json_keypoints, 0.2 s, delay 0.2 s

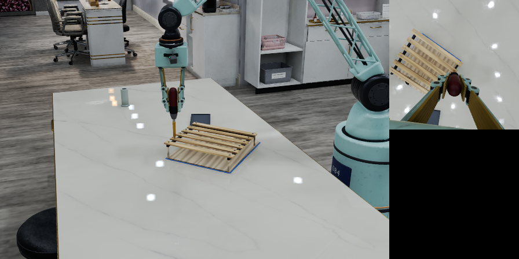R 743 -262 209, -1 -3 -100, 95 -32 0, 32. Base. Camera 1163 1365 786, -27 -88 -38, -95 30 -1
{"arm": {"points": [744.6, -258.5, 328.9, 718.9, -253.5, 209.0, 767.8, -270.0, 208.9]}, "base": [0.0, 0.0, 0.000]}

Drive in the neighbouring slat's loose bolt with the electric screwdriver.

{"arm": {"points": [744.8, -259.0, 328.9, 729.6, -249.4, 209.0, 755.2, -272.9, 208.9]}}
